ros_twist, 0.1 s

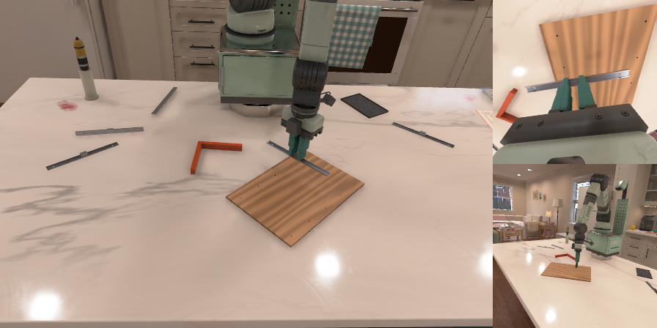R 385 89 74, 0 0 -100, 70 72 0, 17. Camera 1155 -93 649, -78 5 -62, 3 100 4

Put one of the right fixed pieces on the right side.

twist: {linear: {x: -0.026, y: 0.221, z: -0.053}, angular: {x: -0.01, y: 0.01, z: -0.14}}
gripper: {position: 0.010}
